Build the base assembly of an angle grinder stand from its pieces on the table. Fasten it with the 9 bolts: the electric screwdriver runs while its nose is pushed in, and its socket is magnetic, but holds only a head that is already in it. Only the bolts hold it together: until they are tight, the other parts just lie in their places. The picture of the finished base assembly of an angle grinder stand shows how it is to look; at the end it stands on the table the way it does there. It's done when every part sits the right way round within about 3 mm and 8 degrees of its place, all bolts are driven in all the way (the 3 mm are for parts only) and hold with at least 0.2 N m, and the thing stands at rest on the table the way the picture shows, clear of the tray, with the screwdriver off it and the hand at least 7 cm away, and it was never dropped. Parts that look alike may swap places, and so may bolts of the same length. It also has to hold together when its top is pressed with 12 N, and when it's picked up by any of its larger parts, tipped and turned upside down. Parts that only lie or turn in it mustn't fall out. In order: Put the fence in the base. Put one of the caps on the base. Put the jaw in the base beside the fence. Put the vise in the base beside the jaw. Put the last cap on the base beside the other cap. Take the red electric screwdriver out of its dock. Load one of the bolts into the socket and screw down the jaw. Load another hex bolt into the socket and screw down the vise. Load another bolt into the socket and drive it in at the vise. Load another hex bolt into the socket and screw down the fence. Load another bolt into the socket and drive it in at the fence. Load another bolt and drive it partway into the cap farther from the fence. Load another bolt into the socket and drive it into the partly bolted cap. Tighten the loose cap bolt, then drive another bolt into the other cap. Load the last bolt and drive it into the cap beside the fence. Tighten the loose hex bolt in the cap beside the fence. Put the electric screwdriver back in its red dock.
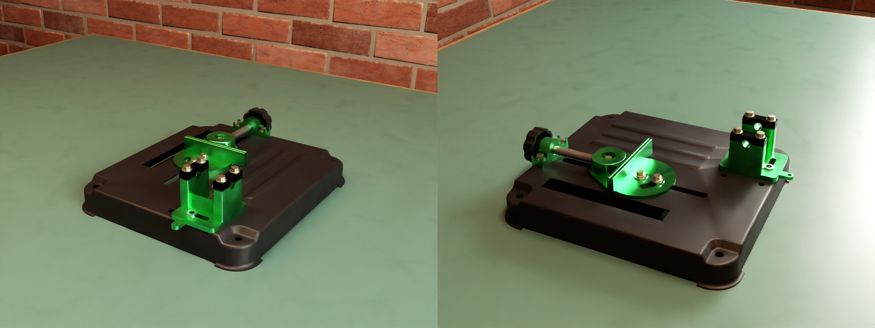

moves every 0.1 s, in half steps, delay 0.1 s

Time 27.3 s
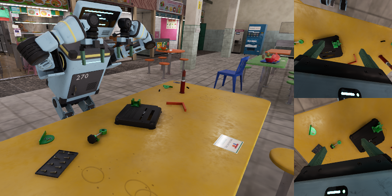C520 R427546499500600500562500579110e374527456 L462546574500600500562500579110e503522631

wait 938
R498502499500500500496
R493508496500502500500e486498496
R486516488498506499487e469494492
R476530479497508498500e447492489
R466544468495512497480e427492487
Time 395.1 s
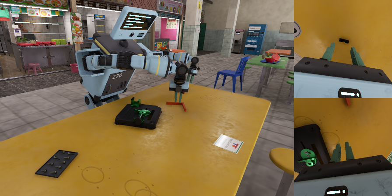C520 R550604512504599516597499477015e471542502 L607621686483598494530500405050e543557711

L504510498
L501504498500500500500
L500502500
hold
hold
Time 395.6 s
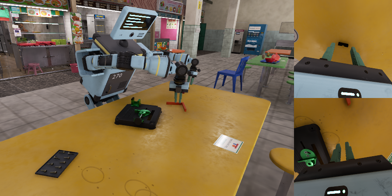C520 R550604512504599516597499477015e471542502 L608623686484599494529499404050e544557711

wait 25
L499508497
L499516497
L498526496
L496536495502502501500
L496534495
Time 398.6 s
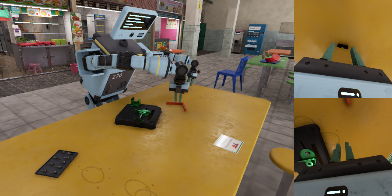C520 R550604512504599516597499477015e471542502 L607627685484599495529500404050e544558710

L495528497
L496518499
L498510499
L500504500
hold
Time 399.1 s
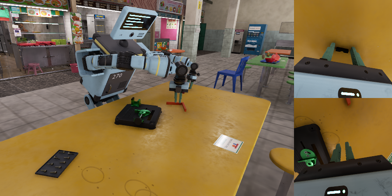C520 R550604512504599516597499477015e471542502 L607633684483598495528500404050e545560710

L500500500500500500460
L500500500500500500460
L500500500500500500460
L500500500500500500490
L500500500500500500490
L500498500500500500490
L500492500
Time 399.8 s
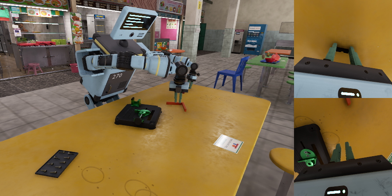C520 R550604512504599516597499477015e471542502 L607633684483598495528500404039e545560710

L500480500
L500470500
L500462500
L500460500
L500468500
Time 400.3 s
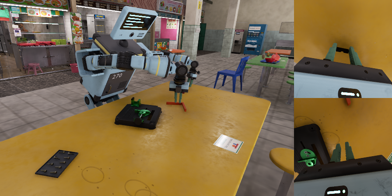C520 R550604512504599516597499477015e471542502 L607626684484599495528500404039e544558711

L500478500
L500490500
hold
L501500498
hold
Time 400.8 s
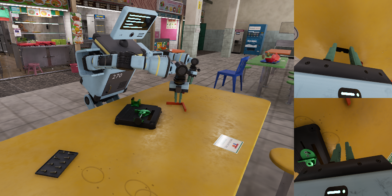C520 R550604512504599516597499477015e471542502 L607622684483598495528500404039e543557711

hold
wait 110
R496498499 L499496497499498502500
R488494497498500499500 L499492490501496503500
R473488490498500496500 L498480474504492505500
R454482482494498494500 L496468459506488506500
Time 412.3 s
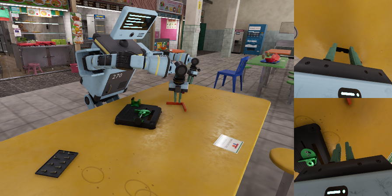C520 R548604512505599515597499477015e467540498 L607620683482598495530501405039e545558710

R436474474493498493500 L494458443506482509500
R422468472491498492500 L492450432509478511500
R416464471491498492500 L490446424510476514500
R412462470491498492500 L490446421512474515500
R416464471491498492500e405464463 L484450422513472513500
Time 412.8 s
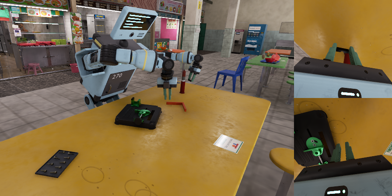C520 R528595504513599507597489479015e444529483 L605607665473596498548512413039e553561700

R422464472493498493500 L478454428513474513500e529492457
R426466475493498493500 L477460430513476513500e525474459
R424468474493498493500 L478460428513474513500e523460458
R425468472493498493500 L475458426516472513500e523452455
R420472469491498492500e405520480 L472458424517472514500e522450449
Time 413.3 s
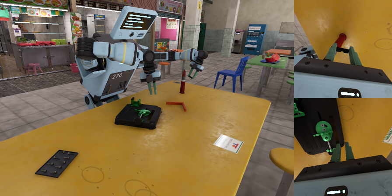C520 R507586496522598500596479482015e418524477 L599595645461592502565529430039e560553688

R418468467491498492500e401542480 L469456420519470515500e520450444
R415466465491498492500 L466458417522470514500e518456440
R418464465491498492500e402538495 L462462417522470514500e515460438
R428468471492498494500 L459470417523470515500e510464437
R439478479493498496500e436538506 L455472420526468515500
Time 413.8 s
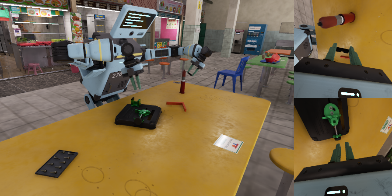C520 R486577488530595493594469486015e395531474 L591585624449586506575548455039e564543674

R462478485 L453468416526470515500e507474435
R476492489498500499500e477518502 L449476418529470514500
R492494494 L447476417530470513500e500478435
L443488424532470514500
L440484424532472514500
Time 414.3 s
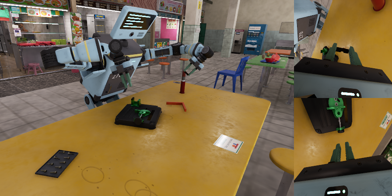C520 R476573484533594490593466488015e385538474 L576577599434574511574567497039e566536653

L433496427533472515500e497496443
L429498429534474513500
L428500431534476513500
L428508435536476512500e492504447
R500500500 L426510439536476512500
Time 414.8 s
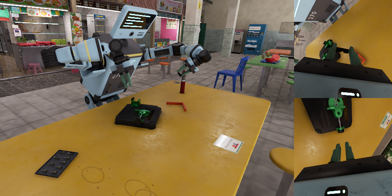C520 R476573484532594490593466488015e385537474 L559576581423562515563570533039e565536640

L422510441537478510500e496532459
Re499498502 L421512442537480510500e499550461
L420518447538482511500e498560460
L422518448536484512500e493558460
L422532451537484510500e489568459
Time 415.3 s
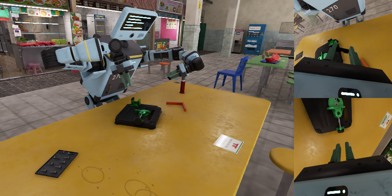C520 R476573484533594490593466488015e385537475 L535579563413546520545556570039e563548625

Re501508498 L424532452537486510500e486572460
L423532456535488509500e482572462
L420536461536488507500e477578463
R500496500498500499500 L419534463534490506500e470574466
L417542466533490508500e467572466
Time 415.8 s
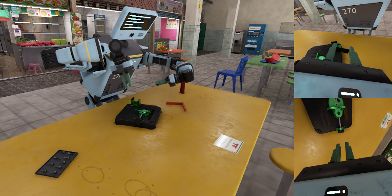C520 R476573484533594490593466488015e385537474 L513588551408531522532531590039e557569614

L417546469533492508500e465570470
L421544474532494507500
L428546481527494506500e464556478
L438544488521496504500
L457540493515498503500
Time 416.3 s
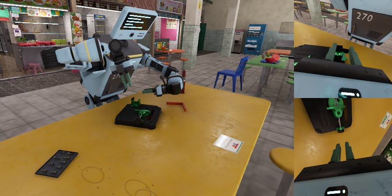C520 R476573484533594489593466488015e384537474 L492601544404518524525505597039e547585607

L476534493509498501500
L489526495
L498518499
L501510498
hold
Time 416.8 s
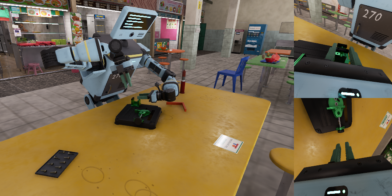C520 R476573484533594489593466488015e384537474 L487608542404515524524500597039e544588605

L500502500
hold
L500502500
hold
hold
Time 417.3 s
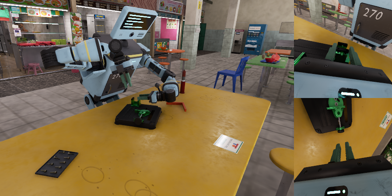C520 R476573484533594489593466488015e384537474 L487609542404516524524500597039e544588605

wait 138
L500502500
L500504500501500498500
L500508500
L500510500
L499508502
L500506500
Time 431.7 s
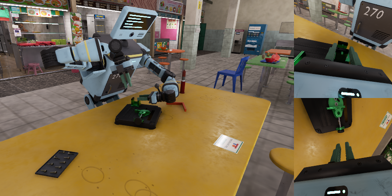C520 R476573484533594489593466488015e384537474 L487611542404516524524499597039e544589605

hold
hold
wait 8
L500502500500500500514
L500502500500500500506
hold
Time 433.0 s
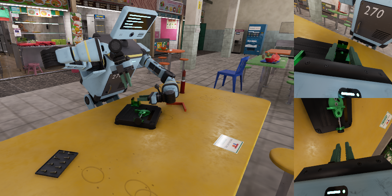C520 R476573484533594489593466488015e384537474 L487611542404516524524500597042e543589605

hold
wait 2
L503500499
L506500499
L510496499
L514492497
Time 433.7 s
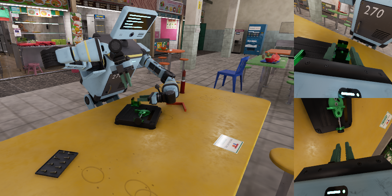C520 R476573484533594489593466488015e384537474 L488611542404516524524500597045e543589605

L519490496
L521486494
L521484494
L512486496
L507492497
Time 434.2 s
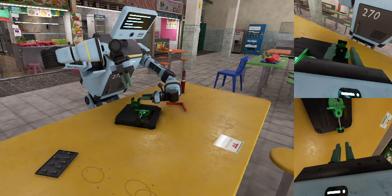C520 R476573484533594489593466488015e384537474 L493607541404516524524500597045e544586604

hold
hold
hold
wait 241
R501492498e505514496 L500494500e492512502
R499476497e511522491 L500480500e478522504
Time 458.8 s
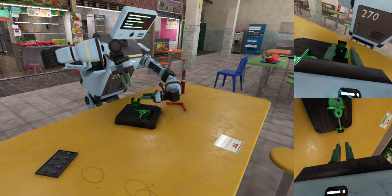C520 R476573484533594489593466488015e385538474 L494607541404516524524500597045e543587604

R498462499e516514491 L500462500e465512503
R500452500498500499500 L500450500499500497500e460492500
R500450500e517494497 L499450502e459480497
R500454500500500500500 L499456502e458476494
R501472498e521514497 L500470500502500501500e461482493
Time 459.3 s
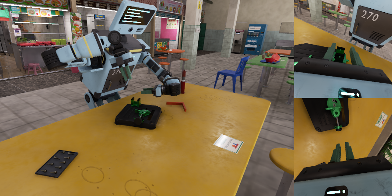C520 R476560484533594489593465488015e389537473 L494595541404517524524500597045e534586604

R501488498502500501500e526534498 Le464498493
R500506500 L499500502501500503500
hold
hold
L500498500
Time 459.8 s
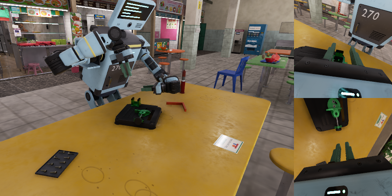C520 R476558484533594490593466488015e392542472 L494592541404516524524499597045e529586603

hold
hold
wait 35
B499499500
B496494500
B490487500
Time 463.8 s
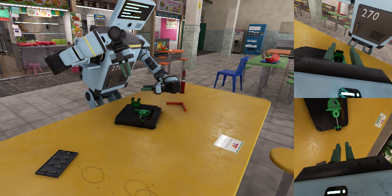C520 R476558484533594489593466488015e391542472 L493592541404516524524500597045e528586603

B485481500
B481475499
B478471499
L498500499 B476468499
B474467499
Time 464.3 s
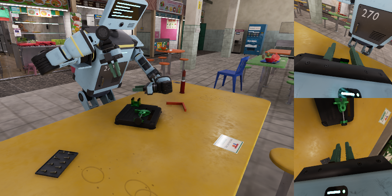C520 R458558479533594489593466488015e373542468 L475592536404516524524500597045e511586598

B474467500
B476469500
B479473499
B482477499
B486482500
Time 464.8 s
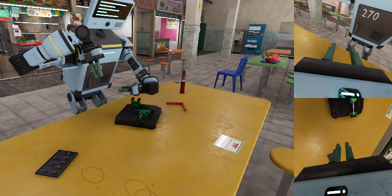C520 R439558474533594489593466487015e356542464 L456592531404516524525499597045e494586594

B491488500
hold
hold
hold
hold
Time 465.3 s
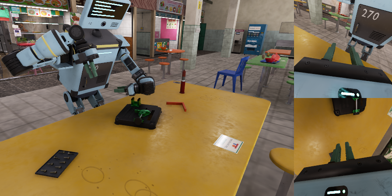C520 R434558473533594489593466487015e349542462 L452592530404516524525500597045e487586592

hold
hold
hold
hold
hold
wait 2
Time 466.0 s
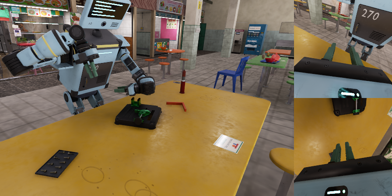C520 R434558473533594489593466487015e349542462 L451592530404516524525499597045e487586592

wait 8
L506498506501500498500
L513498513501498496500e521498516
L527496525498496492500e540492534
L541496537500496486500e559482549
L559494549502494482500e574468561
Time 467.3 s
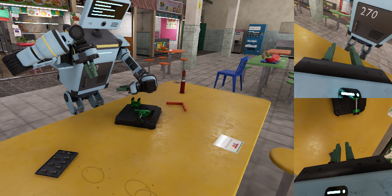C520 R434558473533594489593466487015e349542462 L457591535405522522522498597045e496584599

L571492559502492479504e576462574
L575490564501492477500
L574492566501492477500e557466576
L574492566501492477500
L574490566503492478500e543458576
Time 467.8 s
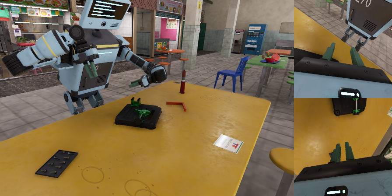C520 R434558473533594489593466487015e349542462 L477589553411542515513493599049e513575620

L574488566503492478500
L578488566501492477500e534444575
L577490565501492477500
L575488564501492477500e520454568
L572490565501492477500e516448566
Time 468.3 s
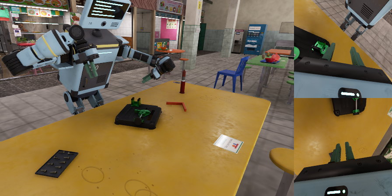C520 R434558473533594489593466487015e349542462 L497586571421561509503489599049e521561641

L572488565502492475500
L575488564502492475500e506458559
L578490564501492477500e503452557
L575490564501492477500
L573490563501492477500
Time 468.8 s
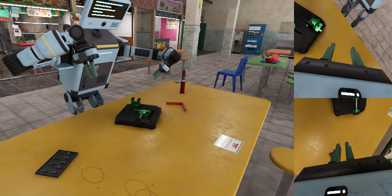C520 R434558473533594489593466487015e349542462 L516583588435576504493489599049e522551655

L574490566504492476500e493474546
L575488564502492475500
L577488565501492477500
L577488568501492477500
L578490566502492475500
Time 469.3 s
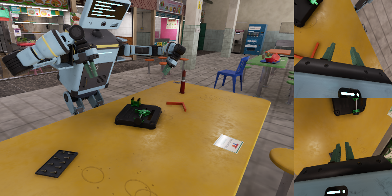C520 R434558473533594489593466487015e349542462 L539580608455589500482490598049e520543670

L579490565502492475500
L579488565501492477500
L580486568502492475500e492482523
L579486569502492475500
L579486569502490475500
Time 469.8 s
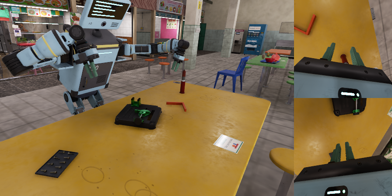C520 R434558473533594489593466487015e349542462 L561576627476597499472494596049e517540677

L578488566502492475500
L578488566501492477500
L569488558502492479500
L556488546502494482500
L538490530502496487500
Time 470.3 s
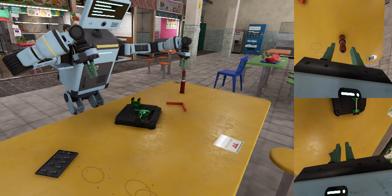C520 R434558473533594489593466487015e349542462 L580573644496600500464499593049e516538679

L524494518501498491500
L512498508
L503500502499500497500
hold
hold
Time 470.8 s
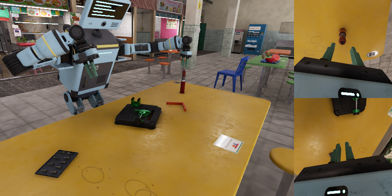C520 R434558473533594489593466487015e349542462 L583572647500600500463500593049e516538679

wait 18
L500502500
L501508498e499494502
L501518498
L501532498502498501500
L499550497
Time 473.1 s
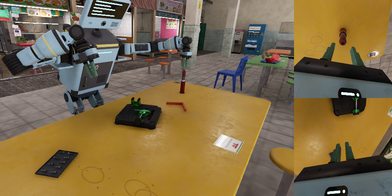C520 R434558473533594489593466487015e349541462 L583574646500600499463501593049e516537679

L498558499
L499562502
L499564502
L500560500
L500548500
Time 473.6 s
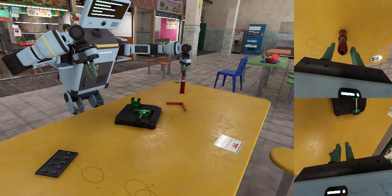C520 R434558473533594489593466487015e349541462 L583592646499600500462499593049e515543681

L499534497
L499520497
L500510500
hold
L500500500
